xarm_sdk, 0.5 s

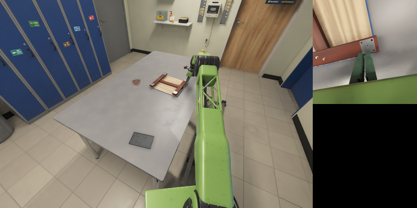R 1148 -242 28, 12 16 -98, 79 -61 0, 6. Base. Head -5 42. Camera 23 187 748, 74 -7 -67, -9 -100 0
arm.set_servo_cartesian([1147.7, -241.8, 28.1, -180.0, -11.5, 52.5])
arm.set_gripper_position(48)
base.move(0.0, 0.0, 0.0)
head.move(-5.1, 42.0)

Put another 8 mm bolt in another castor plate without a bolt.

arm.set_servo_cartesian([1147.8, -241.7, 27.1, -180.0, -11.4, 52.5])
arm.set_gripper_position(173)
base.move(-0.1, 0.0, 0.0)
head.move(-4.9, 42.1)
